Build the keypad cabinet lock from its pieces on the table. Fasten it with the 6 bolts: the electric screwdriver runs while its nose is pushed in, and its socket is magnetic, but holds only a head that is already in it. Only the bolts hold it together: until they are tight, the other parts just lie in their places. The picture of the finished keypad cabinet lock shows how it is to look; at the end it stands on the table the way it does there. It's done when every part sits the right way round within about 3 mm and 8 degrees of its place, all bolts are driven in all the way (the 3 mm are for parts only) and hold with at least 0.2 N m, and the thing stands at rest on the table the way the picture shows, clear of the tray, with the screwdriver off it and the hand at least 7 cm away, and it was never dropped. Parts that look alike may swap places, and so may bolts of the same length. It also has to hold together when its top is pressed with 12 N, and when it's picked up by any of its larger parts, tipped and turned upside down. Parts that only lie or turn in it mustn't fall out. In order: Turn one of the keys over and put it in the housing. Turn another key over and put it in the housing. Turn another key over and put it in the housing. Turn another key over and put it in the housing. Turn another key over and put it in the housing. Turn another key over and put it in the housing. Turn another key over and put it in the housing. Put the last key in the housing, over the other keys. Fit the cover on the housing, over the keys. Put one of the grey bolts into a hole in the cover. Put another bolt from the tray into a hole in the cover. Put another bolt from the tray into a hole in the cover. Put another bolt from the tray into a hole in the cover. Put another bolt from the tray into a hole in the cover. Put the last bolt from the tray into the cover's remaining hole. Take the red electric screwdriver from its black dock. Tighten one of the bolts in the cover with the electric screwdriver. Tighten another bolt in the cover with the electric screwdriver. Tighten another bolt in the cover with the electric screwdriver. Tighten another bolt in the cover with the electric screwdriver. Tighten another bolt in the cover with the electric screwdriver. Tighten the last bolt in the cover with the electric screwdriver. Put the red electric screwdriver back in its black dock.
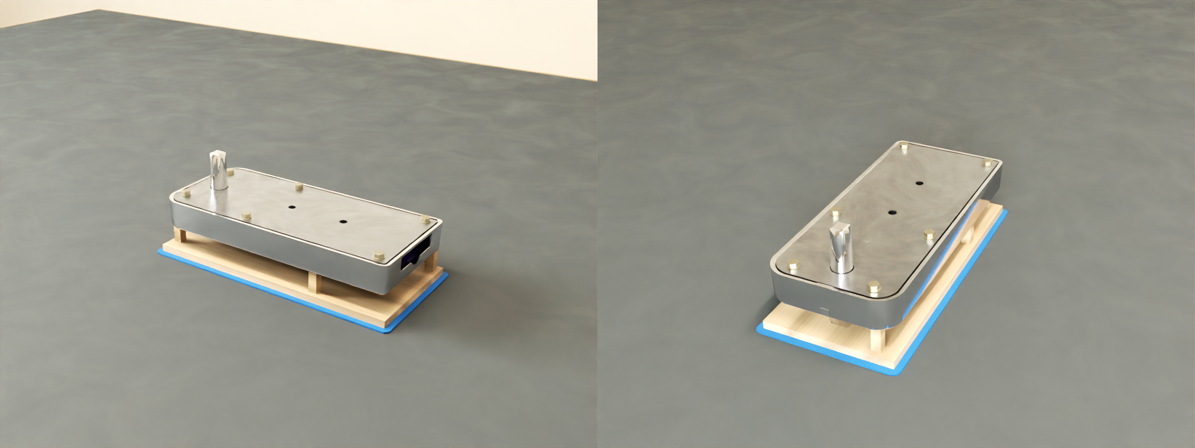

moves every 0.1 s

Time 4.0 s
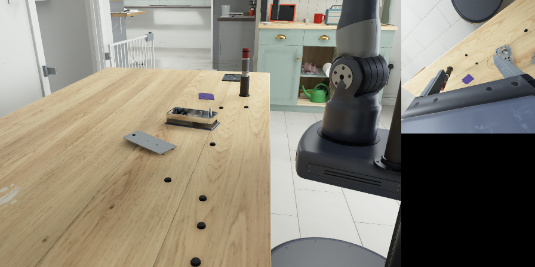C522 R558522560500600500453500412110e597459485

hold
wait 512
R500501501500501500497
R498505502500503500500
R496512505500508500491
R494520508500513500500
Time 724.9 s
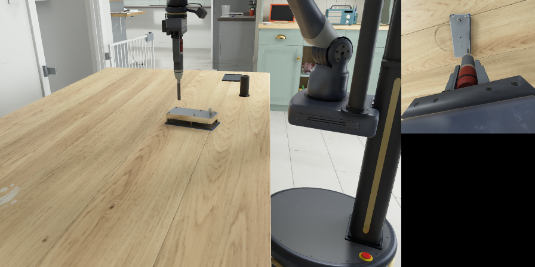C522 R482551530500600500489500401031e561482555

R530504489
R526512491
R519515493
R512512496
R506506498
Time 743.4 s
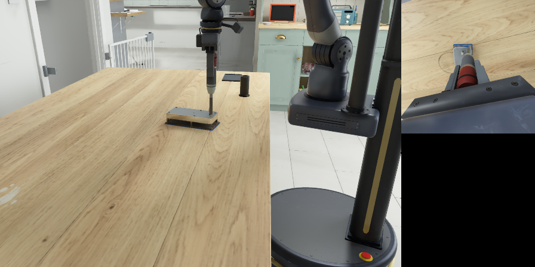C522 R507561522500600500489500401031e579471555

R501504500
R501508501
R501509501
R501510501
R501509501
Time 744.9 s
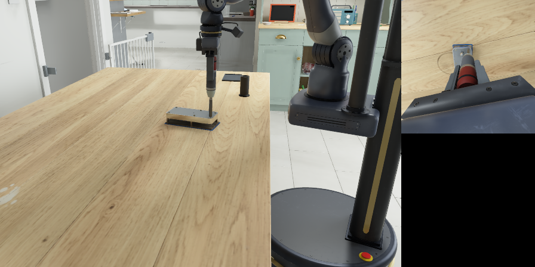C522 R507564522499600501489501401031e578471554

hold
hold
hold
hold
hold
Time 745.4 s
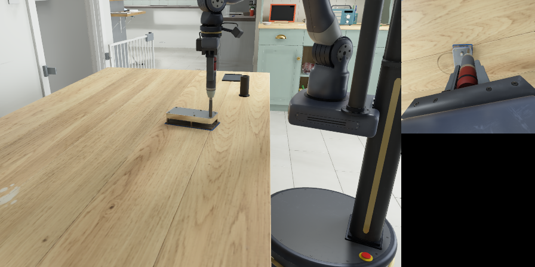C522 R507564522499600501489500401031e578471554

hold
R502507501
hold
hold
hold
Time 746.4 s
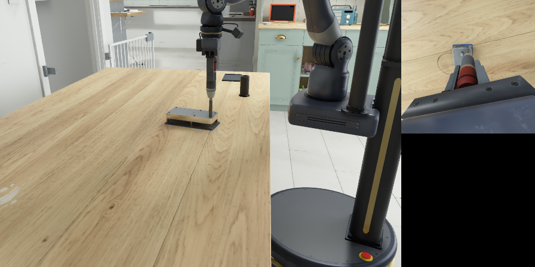C522 R507564522499600501489501401031e578471554

hold
R501507501
hold
hold
hold
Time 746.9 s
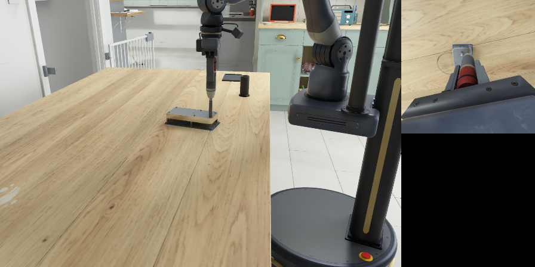C522 R507564522499600501490501401031e577471554

hold
hold
hold
hold
hold
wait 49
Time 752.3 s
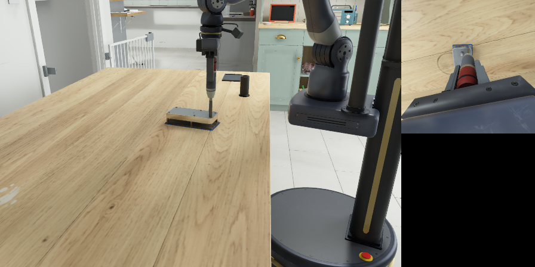C522 R507564522499600501489501401031e578471554

hold
hold
hold
hold
hold
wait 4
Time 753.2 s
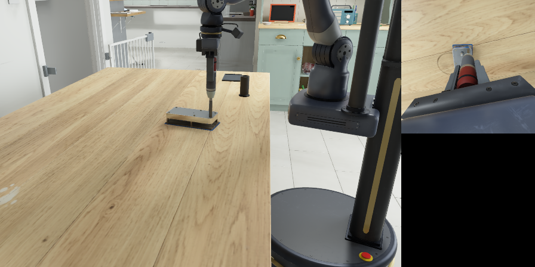C522 R507564522499600501489501401031e578471554

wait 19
R501506501
R501503501
R501499501
R501493501
R502487502
R503480504
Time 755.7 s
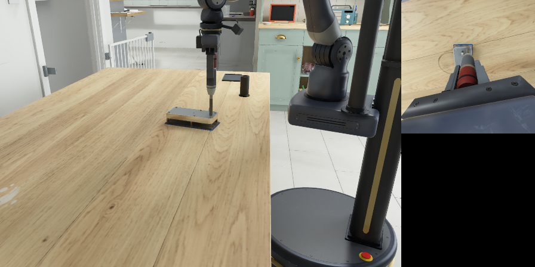C522 R507561522500600500489500401031e579471555

R505475509
R507476517
R511479527
R515483536
R517488542
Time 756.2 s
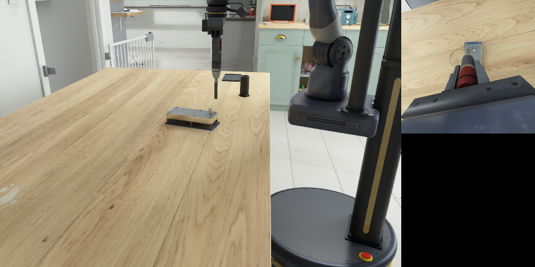C522 R512550536500600500489500401031e587465561

R519493545
R519496546
R519497546
R519497546
R520496547
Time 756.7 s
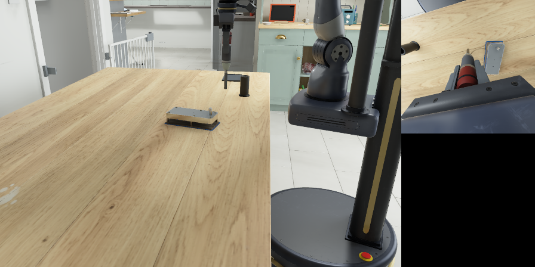C522 R522548560500600500489500401031e600461570

R520496547
R520496548
R519497548
R519497547
R519497547
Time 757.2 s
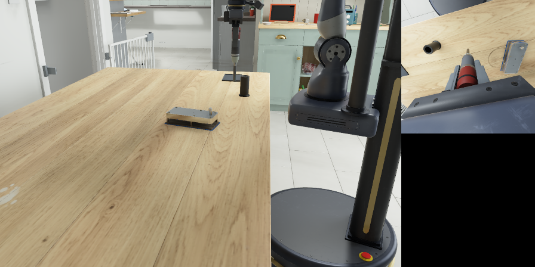C522 R532547586500600500489500401031e610459575

R519498547
R519499546
R519499546
R518498546
R518499544
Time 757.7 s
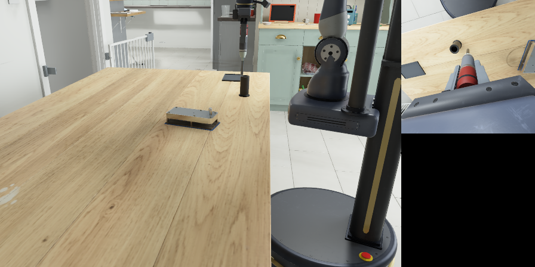C522 R542547610500600500489500401031e614459576

R515501537
R511504529
R507508518
R503512508
R501515503
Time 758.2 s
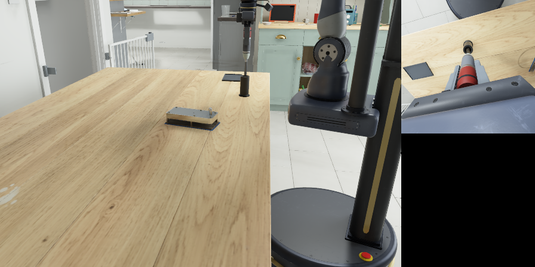C522 R547552621500600500489500401031e612459579

R500517501
R500519500
R500522500
R500524500
R500524500
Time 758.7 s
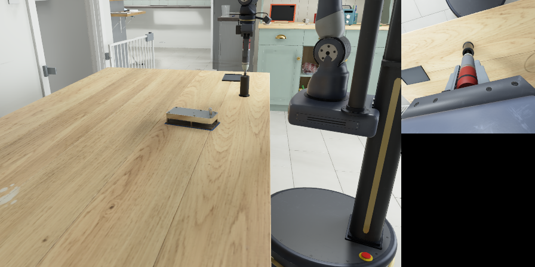C522 R546564621500600500489500401031e607460582

R501520500
R501516500
R501511500
R501506500
R501502500
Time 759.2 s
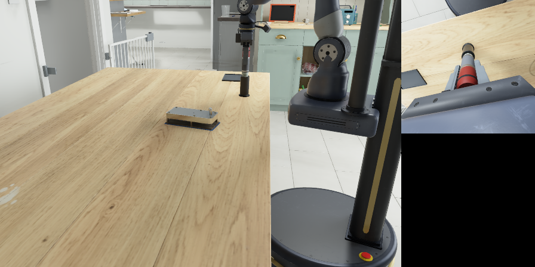C522 R546571621500600500489500401031e603461584

R500501500
hold
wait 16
R501499500
hold
R501501500500500500519
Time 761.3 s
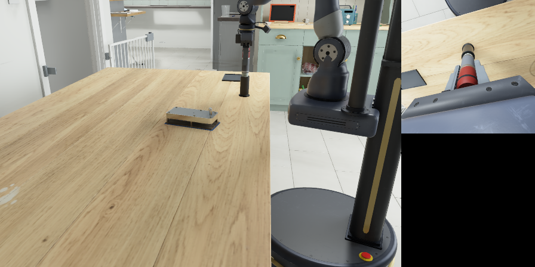C522 R546572621500600500489500401031e602461585

hold
hold
hold
hold
hold
R500498500
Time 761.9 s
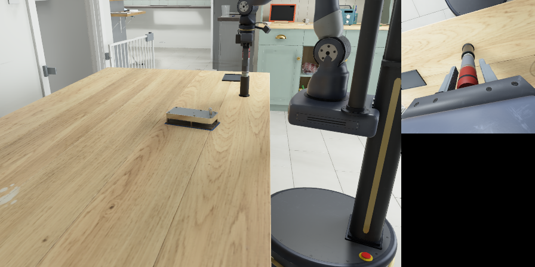C522 R546572621500600500489500401050e602461585

R500494501
R501488501500500500503
R501481500
R501474499500500500504
R500468500
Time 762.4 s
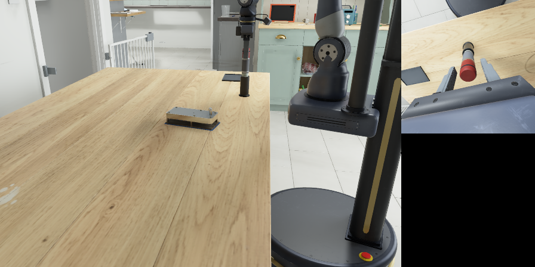C522 R547562621500600500489500401057e607460582

R500467500
R500470500
R500476500500500500503
R501484500
R501491500
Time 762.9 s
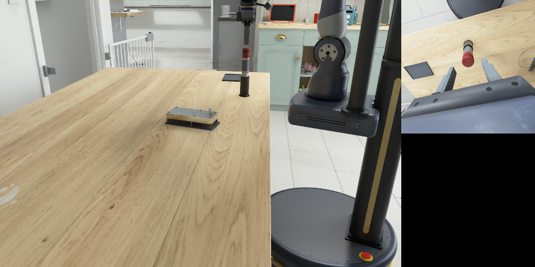C522 R546549621500600501489501401060e612459578

R500496501
hold
hold
hold
hold
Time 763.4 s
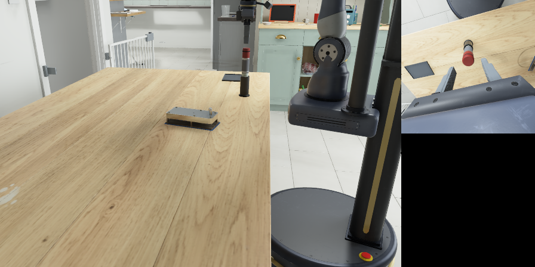C522 R546549621500600501489501401060e612459578

hold
hold
hold
hold
hold
